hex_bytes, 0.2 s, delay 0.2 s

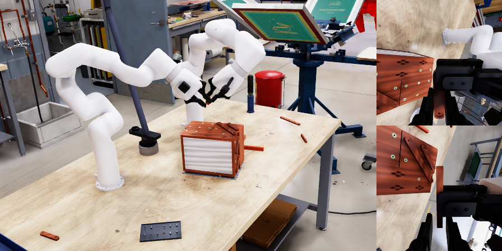R 28 542 1540, 70 71 -8, 71 -70 -8, 21. L 64 540 1574, -71 70 8, -70 -71 8, 16. Camera 907, -3 39 92, 100 7 0

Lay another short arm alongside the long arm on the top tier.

7FB7FA73C800800800C47800800800800800800FE9
